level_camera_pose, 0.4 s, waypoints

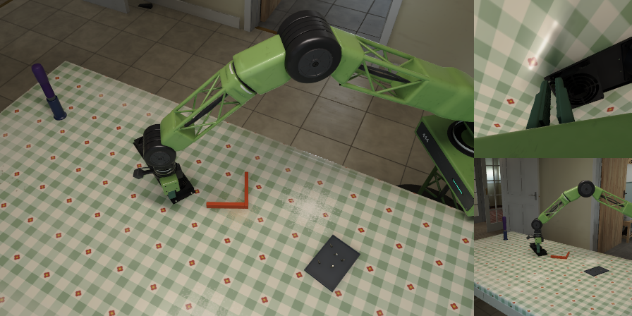R -205 1060 698, 1 100 0, -36 1 93, 11. Base. Camera 1084, 0 78 63, 100 0 0
R449765424501600500464501593011 B500500500

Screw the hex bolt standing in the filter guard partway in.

R449764424501600500464501593010
